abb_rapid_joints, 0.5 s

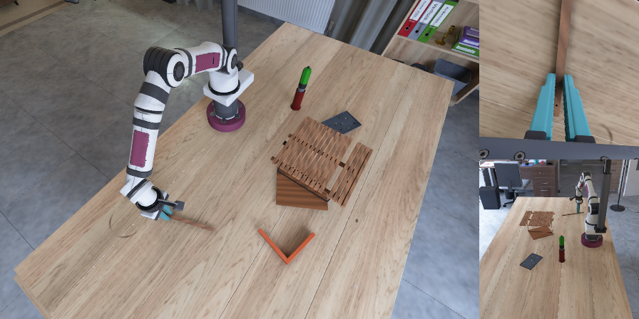R joints 78 55 80 -14 52 70, 103 -471 15, 0 1 -100, 32 -95 -1, 10. Camera 410 -489 725, -28 41 -87, 82 57 0
MoveAbsJ [77.7,55.4,79.7,-13.9,52.5,70.0], vmax, fine, tool0;
g_MoveTo 10.1;

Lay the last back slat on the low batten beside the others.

MoveAbsJ [72.0,48.9,79.8,-16.2,58.2,67.8], vmax, fine, tool0;
g_MoveTo 6.6;
